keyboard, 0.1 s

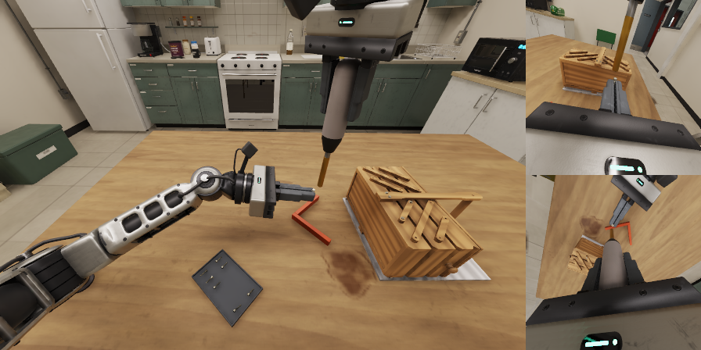R 119 102 293, 9 99 9, -69 0 72, 36. L 96 283 289, 99 12 -2, -2 0 -100, 2. Base. Camera 486, 0 62 78, 100 0 0

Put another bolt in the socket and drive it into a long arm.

R> a2 x10 L> x2
